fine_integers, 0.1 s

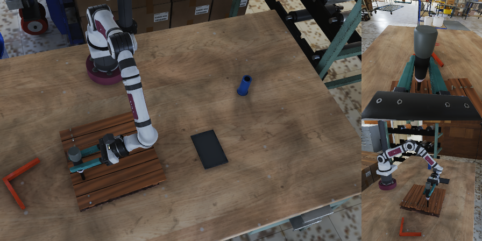R 481 -199 171, -6 -95 -32, -100 6 -1, 29. Camera 1003 -117 1210, -47 24 -85, 32 94 8
48060,-19934,17094,13849,-14824,10087,2899

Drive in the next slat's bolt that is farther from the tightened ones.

48065,-19935,17786,13823,-14813,10086,0
